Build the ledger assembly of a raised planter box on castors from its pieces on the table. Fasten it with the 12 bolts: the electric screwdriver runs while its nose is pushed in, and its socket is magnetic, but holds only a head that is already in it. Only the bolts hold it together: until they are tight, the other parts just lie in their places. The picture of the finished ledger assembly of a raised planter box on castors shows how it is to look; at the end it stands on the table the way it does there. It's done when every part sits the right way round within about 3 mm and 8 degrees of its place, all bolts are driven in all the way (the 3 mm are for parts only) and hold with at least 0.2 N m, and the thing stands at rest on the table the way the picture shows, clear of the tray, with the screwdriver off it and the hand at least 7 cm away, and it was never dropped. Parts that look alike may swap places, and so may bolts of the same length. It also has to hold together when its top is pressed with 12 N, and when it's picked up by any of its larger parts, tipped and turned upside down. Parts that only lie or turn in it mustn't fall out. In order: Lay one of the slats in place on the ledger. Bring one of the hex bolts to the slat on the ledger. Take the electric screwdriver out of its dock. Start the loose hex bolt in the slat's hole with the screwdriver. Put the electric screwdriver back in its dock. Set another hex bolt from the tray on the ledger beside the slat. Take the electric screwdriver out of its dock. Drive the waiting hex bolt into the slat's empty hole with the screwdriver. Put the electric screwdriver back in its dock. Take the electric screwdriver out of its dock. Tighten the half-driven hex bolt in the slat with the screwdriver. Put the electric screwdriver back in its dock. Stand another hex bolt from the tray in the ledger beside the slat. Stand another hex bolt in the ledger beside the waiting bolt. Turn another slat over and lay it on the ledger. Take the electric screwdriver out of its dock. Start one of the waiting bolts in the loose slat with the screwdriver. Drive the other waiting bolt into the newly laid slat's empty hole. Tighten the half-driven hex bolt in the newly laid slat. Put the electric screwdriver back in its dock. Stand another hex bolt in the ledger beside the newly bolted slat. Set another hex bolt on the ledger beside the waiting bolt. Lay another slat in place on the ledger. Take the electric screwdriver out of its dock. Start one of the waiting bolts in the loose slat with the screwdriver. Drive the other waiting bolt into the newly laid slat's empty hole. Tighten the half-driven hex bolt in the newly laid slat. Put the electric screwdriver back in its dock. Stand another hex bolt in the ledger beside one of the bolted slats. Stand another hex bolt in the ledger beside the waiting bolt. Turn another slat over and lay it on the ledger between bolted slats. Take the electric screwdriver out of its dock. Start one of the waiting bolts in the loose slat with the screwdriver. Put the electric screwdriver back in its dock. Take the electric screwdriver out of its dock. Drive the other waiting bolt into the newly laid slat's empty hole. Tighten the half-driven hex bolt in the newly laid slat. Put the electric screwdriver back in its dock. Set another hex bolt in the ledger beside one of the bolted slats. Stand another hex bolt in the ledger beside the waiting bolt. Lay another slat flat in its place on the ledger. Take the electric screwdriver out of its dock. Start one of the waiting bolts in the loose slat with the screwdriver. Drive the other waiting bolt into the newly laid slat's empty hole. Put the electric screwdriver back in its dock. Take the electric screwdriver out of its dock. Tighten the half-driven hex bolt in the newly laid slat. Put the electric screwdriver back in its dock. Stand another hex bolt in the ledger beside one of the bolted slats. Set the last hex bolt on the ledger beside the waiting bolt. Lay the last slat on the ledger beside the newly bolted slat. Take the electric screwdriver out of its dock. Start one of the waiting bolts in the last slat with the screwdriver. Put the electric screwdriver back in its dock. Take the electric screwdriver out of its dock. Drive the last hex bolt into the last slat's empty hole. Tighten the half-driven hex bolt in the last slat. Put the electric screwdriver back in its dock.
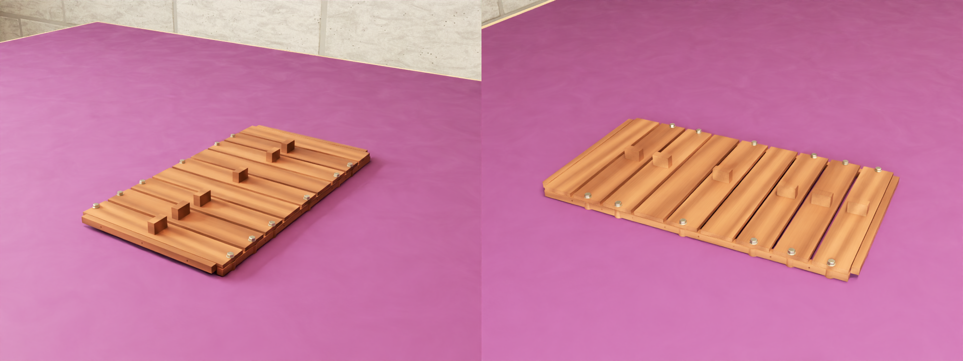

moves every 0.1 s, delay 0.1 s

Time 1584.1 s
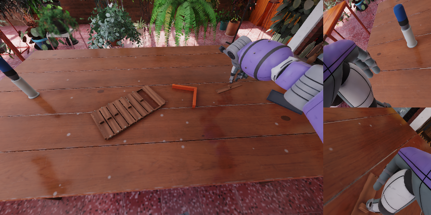C550 R600602392500600500591500542009t515529625i516564625m506544574r490540566e592544307 L338553303505600499556496417058t515490624i521417625m504417625r488416622e384538228 E482550

R498494499500500499500
R496503498
R496508498499501500500
hold
